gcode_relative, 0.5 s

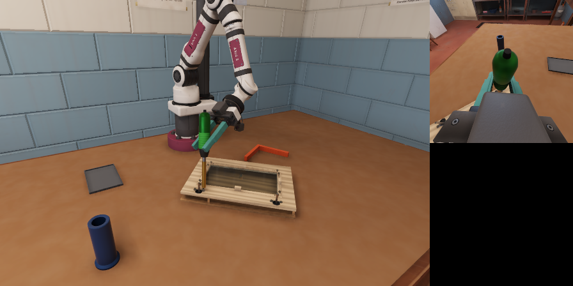R 361 -124 161, 30 -81 -51, -95 -25 -16, 31. Camera 873 -397 426, -78 48 -40, 52 86 2

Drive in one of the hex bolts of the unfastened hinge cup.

G91 G1 X0.1 Y-1.1 Z-3.4 A0.0 B0.0 C0.0 S0.0
